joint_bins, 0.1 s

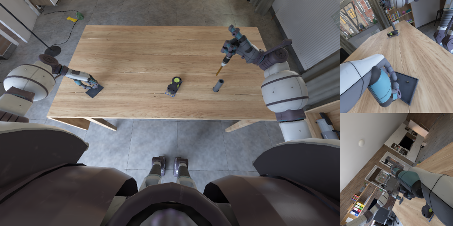R joints 25 42 -9 96 132 -71 14, 567 -218 1119, -49 87 5, 87 50 0, 0, tips 84 117 98, 32 54 88, 7 51 83. L joints 37 56 -29 56 104 -83 -94, 558 604 782, -11 -8 -99, -28 96 -5, 0, tips 24 -44 133, 27 -73 135, 9 -55 93. Torso joints 550. Base. Camera 109 3 1503, 36 2 -93, 6 -100 0

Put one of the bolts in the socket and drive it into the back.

129 126 123 134 124 137 132 0 128 128 128 128 128 128 127 128 127 128 127 127 127 127 127 126 0 128 128 128 128 128 128 128 128 128 129 128 128 128
